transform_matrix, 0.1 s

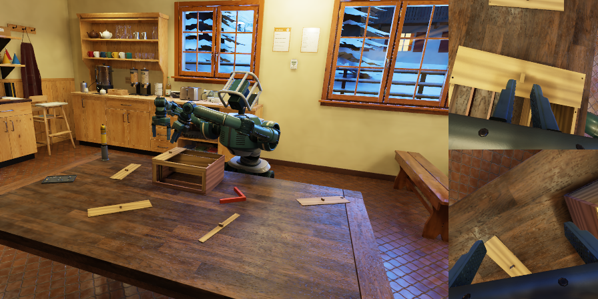R 371 -359 954, 0 1 -100, 0 100 1, 110. L 479 -155 984, 10 -43 -90, -97 -23 0, 22. Base. Camera 1606 895 1369, -81 -52 -27, -55 83 5
right matrix: -1.000 0.001 -0.003 0.371 0.001 1.000 0.006 -0.359 0.003 0.006 -1.000 0.954; gripper: 0.110
left matrix: 0.205 -0.974 0.101 0.479 -0.872 -0.228 -0.433 -0.155 0.444 0.001 -0.896 0.984; gripper: 0.022
base: 0.000 0.000 0.000

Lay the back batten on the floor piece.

left matrix: 0.204 -0.974 0.098 0.477 -0.874 -0.227 -0.430 -0.150 0.441 0.003 -0.897 0.993
